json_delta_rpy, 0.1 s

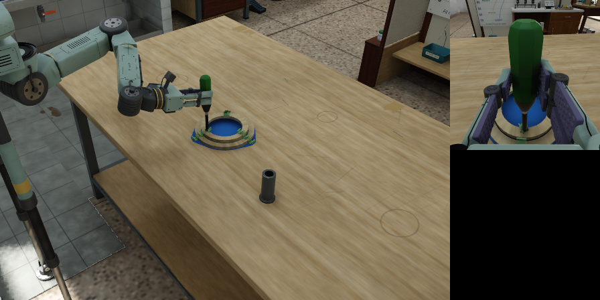R 680 -308 173, 96 -17 -20, -17 -99 1, 33. Base. Camera -43 -1311 927, 49 61 -62, 78 -63 0

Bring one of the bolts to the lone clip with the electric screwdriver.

{"arm": {"grip": 0.16}}
